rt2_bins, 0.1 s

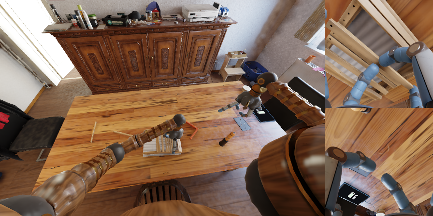R 514 -631 318, 0 0 -100, 100 -9 0, 21, tips 0 -21 163, 146 0 158, 0 20 163, -146 0 158. L 483 -147 91, 4 10 -99, -9 -99 -10, 7, tips 0 14 162, 121 0 174, 0 -13 162, -121 0 174. Base. Camera 110 -16 987, 61 -9 -79, -14 -99 0

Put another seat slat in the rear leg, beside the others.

0 128 128 128 128 128 128 227 128 128 128 128 128 128 128 128 128 128 128 128 128 128 125 128 128 128 255 128 128 128 128 128 128 128 128 128 128 128 128 128 128 128
